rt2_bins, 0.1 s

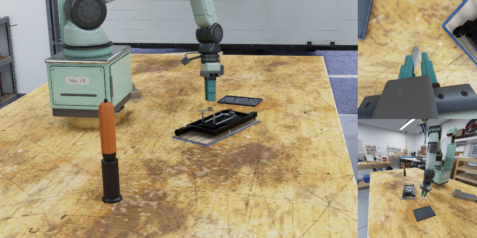R 368 173 49, 3 -17 -98, 40 -90 17, 18. Camera 637 -1728 570, -19 94 -30, 98 19 -2

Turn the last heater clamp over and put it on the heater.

0 128 128 128 136 128 117 207
